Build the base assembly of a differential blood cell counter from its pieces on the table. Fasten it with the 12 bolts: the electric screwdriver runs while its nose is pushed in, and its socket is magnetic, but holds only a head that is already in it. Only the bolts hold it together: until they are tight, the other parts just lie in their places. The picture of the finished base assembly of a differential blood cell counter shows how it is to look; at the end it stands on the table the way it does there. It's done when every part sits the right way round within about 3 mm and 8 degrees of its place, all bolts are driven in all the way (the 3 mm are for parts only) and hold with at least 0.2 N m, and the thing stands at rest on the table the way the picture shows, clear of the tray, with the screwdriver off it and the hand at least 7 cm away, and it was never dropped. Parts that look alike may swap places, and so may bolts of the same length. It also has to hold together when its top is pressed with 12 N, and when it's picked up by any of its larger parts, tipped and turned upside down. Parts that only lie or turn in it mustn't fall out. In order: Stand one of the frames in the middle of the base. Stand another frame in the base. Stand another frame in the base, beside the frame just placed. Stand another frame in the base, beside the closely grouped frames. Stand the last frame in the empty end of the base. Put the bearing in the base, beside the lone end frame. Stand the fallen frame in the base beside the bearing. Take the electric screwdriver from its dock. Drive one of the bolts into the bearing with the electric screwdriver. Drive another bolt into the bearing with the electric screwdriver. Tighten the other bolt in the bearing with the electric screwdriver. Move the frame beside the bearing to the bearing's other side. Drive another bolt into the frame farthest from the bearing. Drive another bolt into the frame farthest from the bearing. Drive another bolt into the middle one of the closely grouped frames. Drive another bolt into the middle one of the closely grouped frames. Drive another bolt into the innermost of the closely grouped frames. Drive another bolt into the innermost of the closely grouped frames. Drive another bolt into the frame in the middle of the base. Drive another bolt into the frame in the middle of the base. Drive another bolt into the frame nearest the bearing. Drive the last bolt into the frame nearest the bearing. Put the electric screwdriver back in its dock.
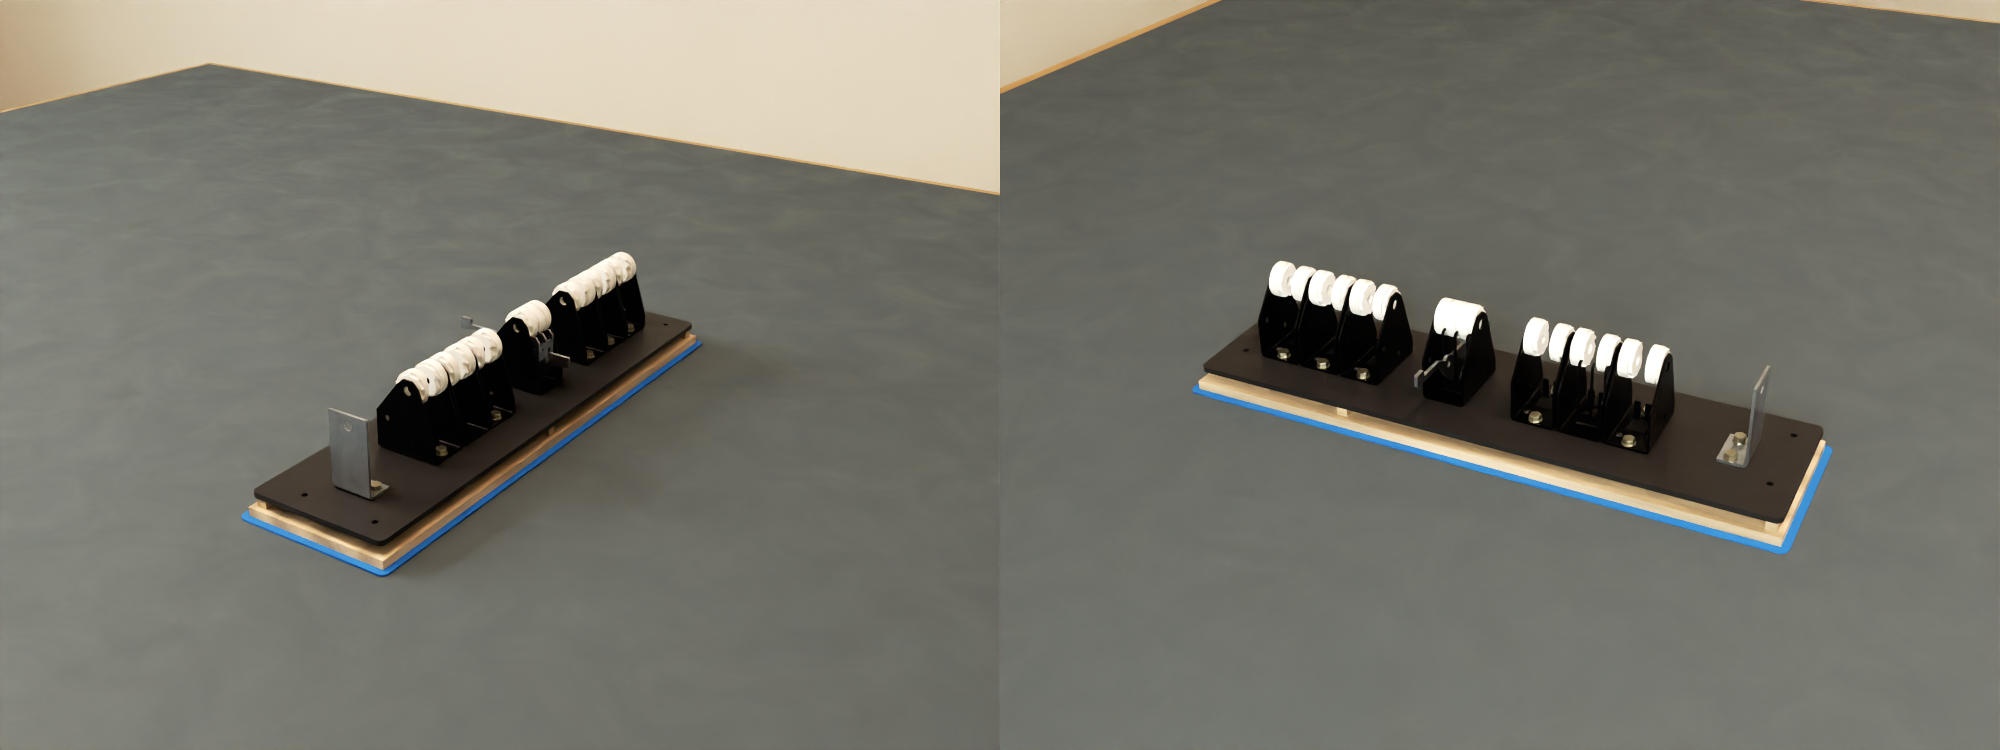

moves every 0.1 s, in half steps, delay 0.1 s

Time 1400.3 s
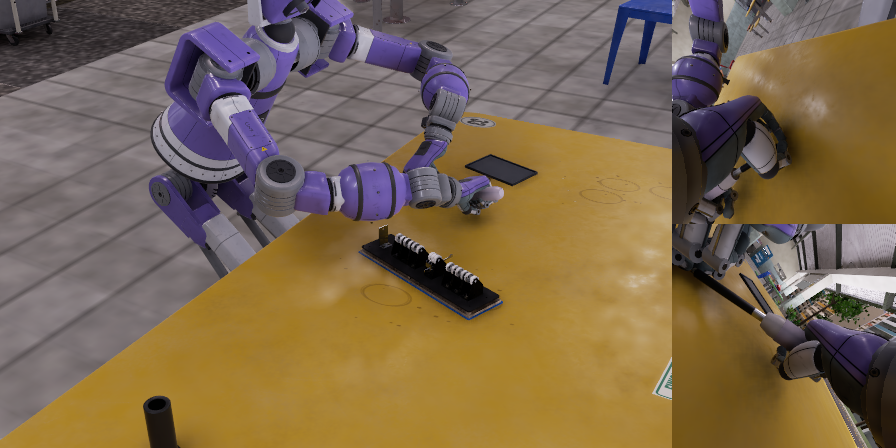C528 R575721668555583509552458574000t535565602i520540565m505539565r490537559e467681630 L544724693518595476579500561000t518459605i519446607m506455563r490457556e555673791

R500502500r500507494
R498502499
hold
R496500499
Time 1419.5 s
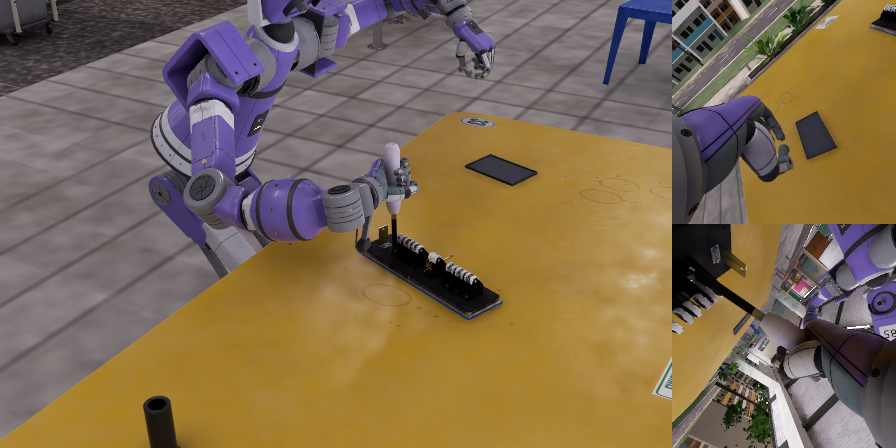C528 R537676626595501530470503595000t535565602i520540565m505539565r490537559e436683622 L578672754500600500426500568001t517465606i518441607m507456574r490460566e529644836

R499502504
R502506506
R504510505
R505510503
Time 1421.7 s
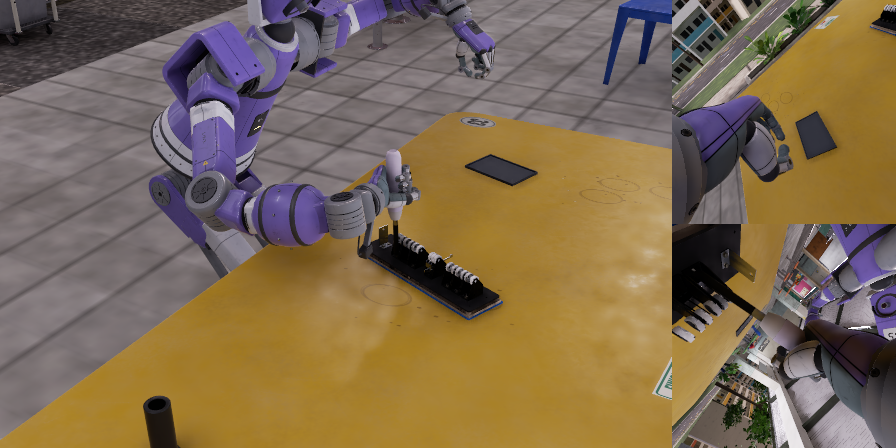C528 R537681627595501530470503595000t535565602i520540565m506539565r490537558e436685623 L578672754500600500426500568001t517465606i518441607m507456574r490460566e529644836

R503508503m499508495
R503512503
R502514501
R502516501
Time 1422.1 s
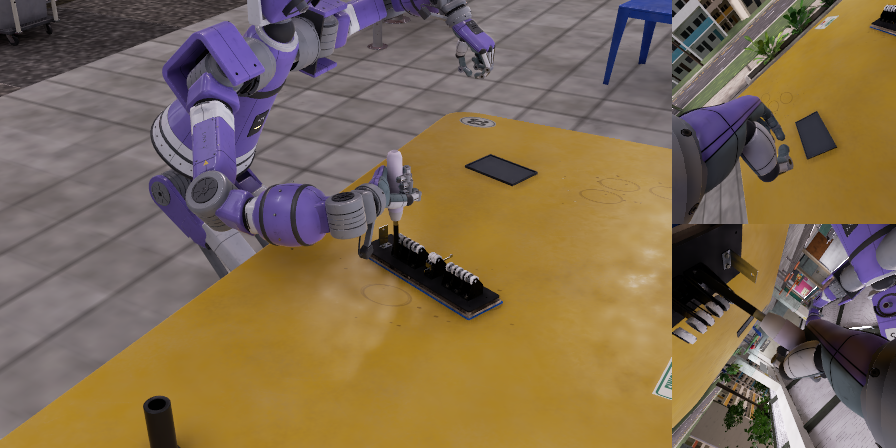C528 R538682628595502530470503595000t535565602i520540565m505539565r490537558e437685623 L578672754500600500426500568001t517465606i518441607m507456574r490460566e529644836

R502514501r500507495
R502514501
hold
R500514500
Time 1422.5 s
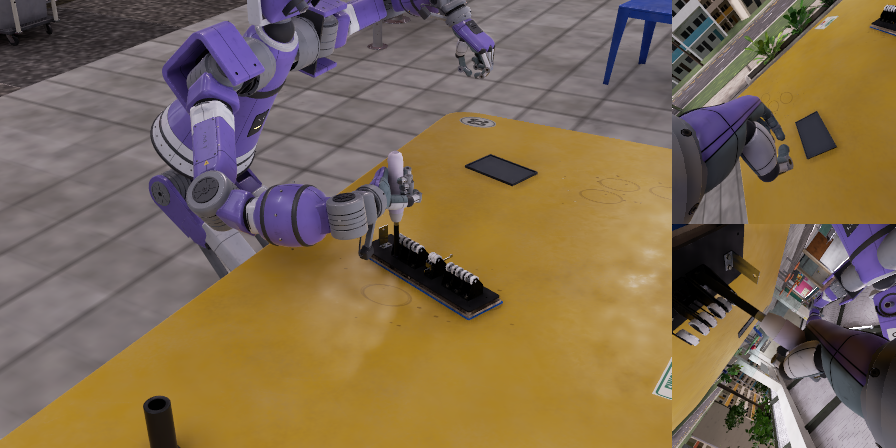C528 R538682628595502530470503595000t535565602i520540565m505539565r490537559e437685623 L578672754500600500426500568001t517465606i518441607m507456574r490460566e529644836

hold
hold
Rm501508494
hold
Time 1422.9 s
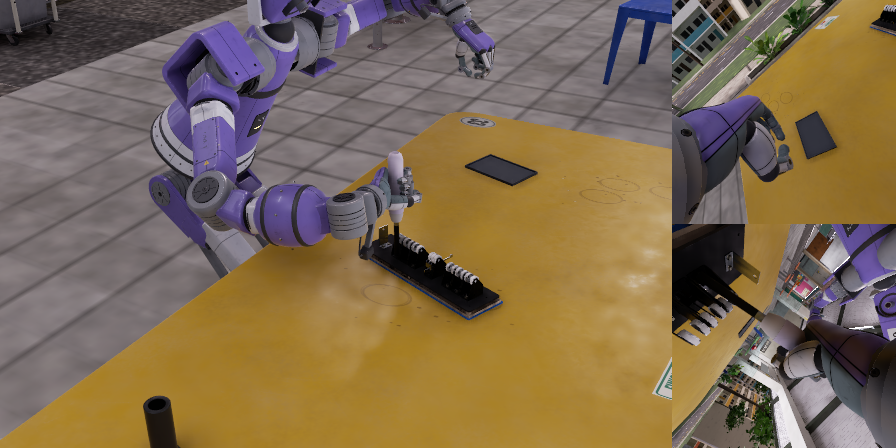C528 R538682628595502530470503595000t535565602i520540565m505539565r490537559e437685623 L578672754500600500426500568001t517465606i518441607m507456574r490460566e529644836

hold
hold
hold
hold
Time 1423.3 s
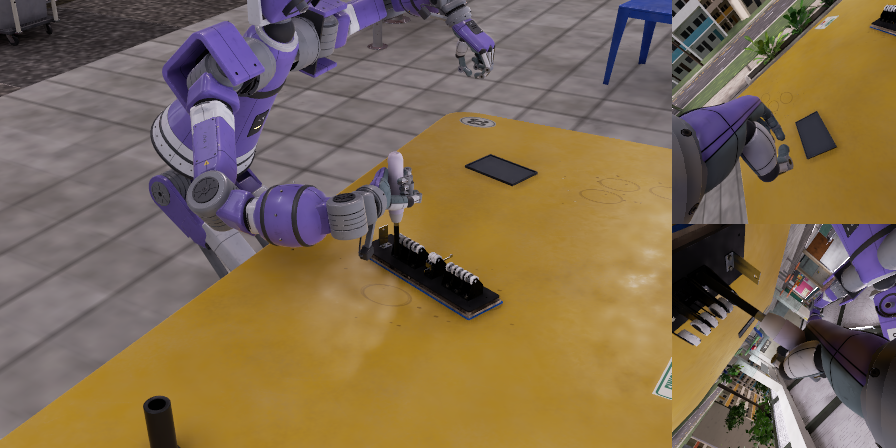C528 R538682628595502530470503595000t535565602i520540565m506539565r490537559e437685623 L578672754500600500426500568001t517465606i518441607m507456574r490460566e529644836

hold
hold
Ri501507494r499507494
hold
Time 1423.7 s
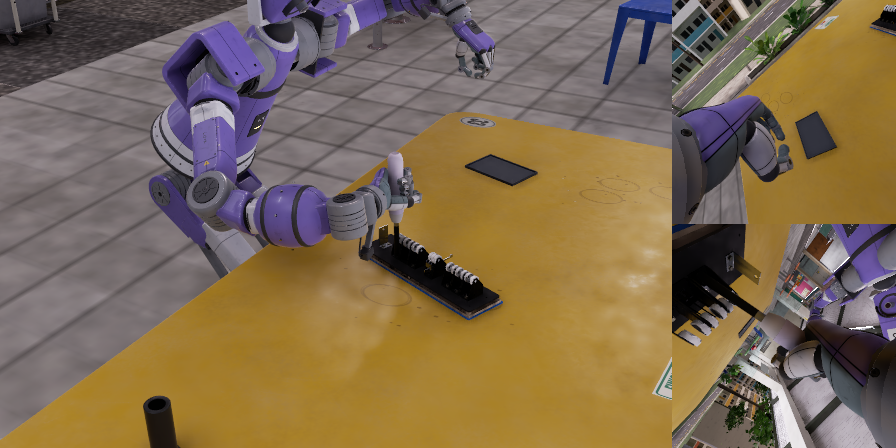C528 R538683628595502530470503595000t535565602i520540565m506539565r490537559e437685623 L578672754500600500426500568001t517465606i518441607m507456574r490460566e529644836

Rm500508495
hold
hold
hold
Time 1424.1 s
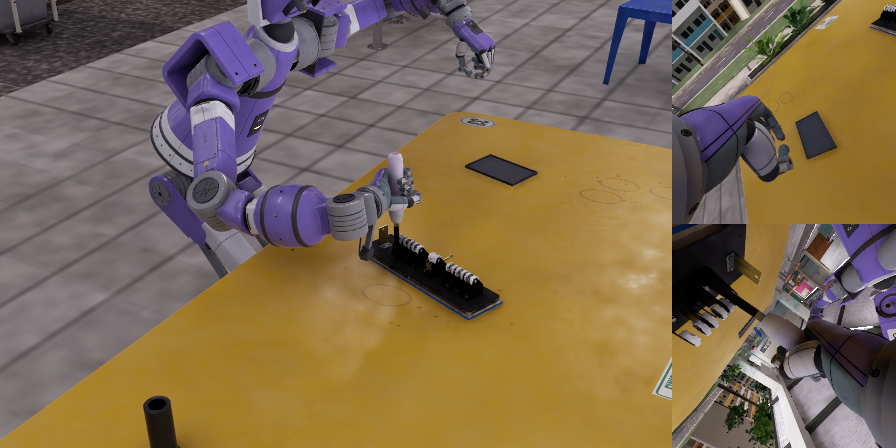C528 R538683628595502530470503595000t535565602i520540565m506539565r490537559e437685623 L578672754500600500426500568001t517465606i518441607m507456574r490460566e529644836

hold
hold
Rm499508494
Rr500507494
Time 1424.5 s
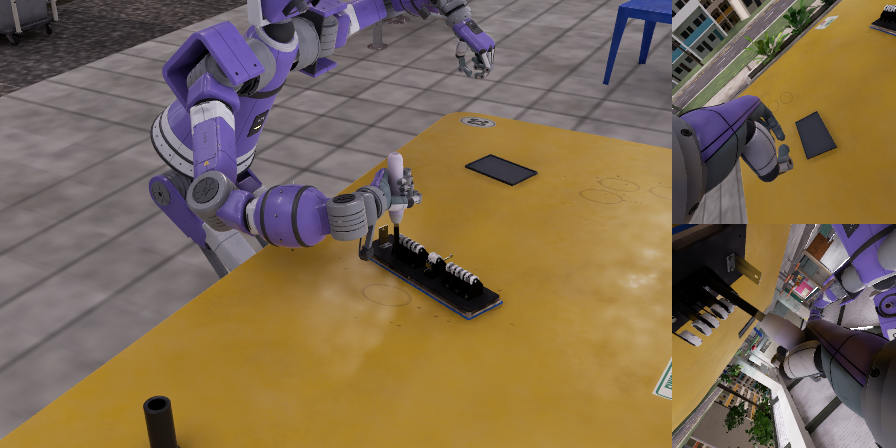C528 R538683628595502530470503595000t535565602i520540565m505539565r490537559e437685623 L578672754500600500426500568001t517465606i518441607m507456574r490460566e529644836

hold
hold
hold
hold
